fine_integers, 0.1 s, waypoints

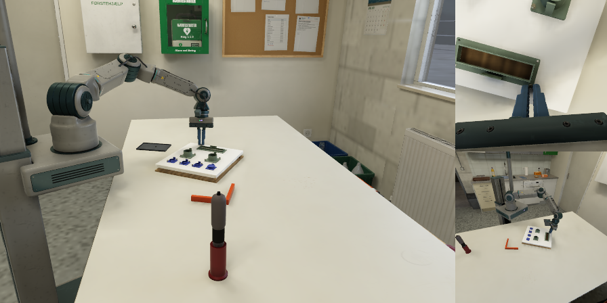R 638 76 50, -14 -15 -98, -75 67 0, 6. Base. Camera -253 -1186 569, 60 72 -34, 77 -64 2
63840,7586,4987,12057,-26935,1244,607,0,0,0

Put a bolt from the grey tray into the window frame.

63877,7573,5149,12068,-26904,1159,20,-22,2,8
